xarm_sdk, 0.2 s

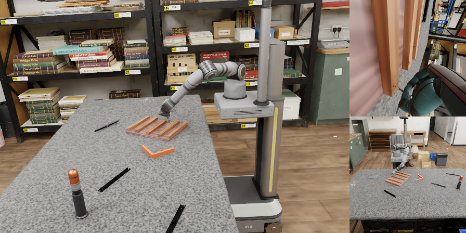R 494 -54 47, -38 -67 -64, 87 -50 0, 0, tips 15 33 90, 16 44 92, 6 37 58. Base. Camera 408 1757 743, 2 -93 -36, -100 0 -6
arm.set_servo_cartesian([494.1, -54.2, 47.4, -179.8, 50.1, 60.5])
arm.set_gripper_position(0)
arm.move_thumb(14.5, 33.0, 90.5)
arm.move_index(15.8, 43.8, 91.7)
arm.move_middle(5.6, 36.9, 57.7)
base.move(0.0, 0.0, 0.0)

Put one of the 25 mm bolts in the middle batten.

arm.set_servo_cartesian([494.0, -54.3, 47.4, -179.8, 50.1, 60.4])
arm.move_thumb(14.6, 34.8, 89.4)
arm.move_index(15.9, 42.0, 90.5)
arm.move_middle(5.6, 36.9, 57.6)
base.move(0.0, -0.2, 0.0)
